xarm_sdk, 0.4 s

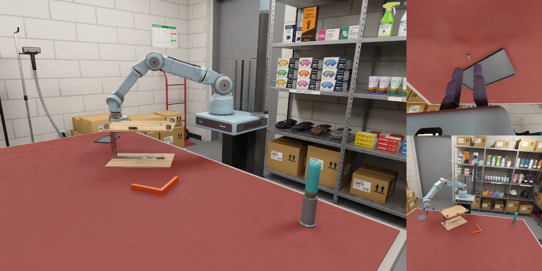R 557 -392 60, 2 -7 -100, 97 23 0, 19. Base. Camera 1221 1089 450, -66 -71 -26, -73 68 1
arm.set_servo_cartesian([557.3, -392.1, 60.1, 179.9, 3.9, 103.3])
arm.set_gripper_position(228)
base.move(0.0, 0.0, 0.0)

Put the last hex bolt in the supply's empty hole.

arm.set_servo_cartesian([558.3, -391.1, 38.6, 179.9, 3.9, 103.3])
